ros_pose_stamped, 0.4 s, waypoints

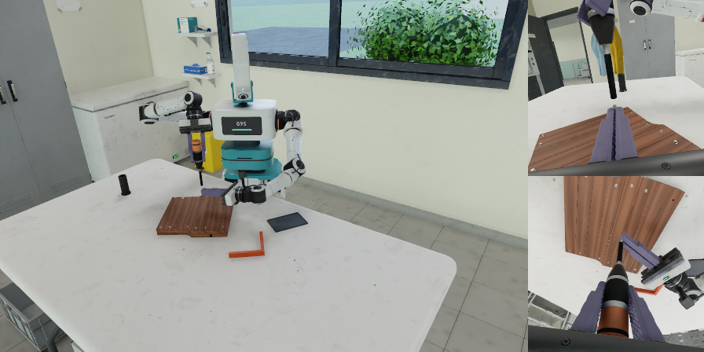R 531 -111 267, 53 14 -84, -25 97 0, 36. L 526 -103 111, -26 -96 -10, -97 26 0, 2. Base. Camera 1914 384 875, -89 -14 -44, -14 99 -4
right_pose: {position: {x: 0.5315, y: -0.1112, z: 0.2674}, orientation: {x: -0.121, y: 0.951, z: 0.037, w: 0.282}}
right_gripper: {position: 0.0361}
left_pose: {position: {x: 0.5255, y: -0.1026, z: 0.1109}, orientation: {x: 0.452, y: -0.590, z: 0.406, w: 0.532}}
left_gripper: {position: 0.0018}
base: {forward: 0.0000, left: 0.0000, turn_left: 0.000}

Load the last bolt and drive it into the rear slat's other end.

right_pose: {position: {x: 0.5315, y: -0.1110, z: 0.2634}, orientation: {x: -0.121, y: 0.951, z: 0.037, w: 0.282}}
right_gripper: {position: 0.0000}
left_pose: {position: {x: 0.5253, y: -0.1026, z: 0.1110}, orientation: {x: 0.452, y: -0.590, z: 0.406, w: 0.532}}
left_gripper: {position: 0.0000}
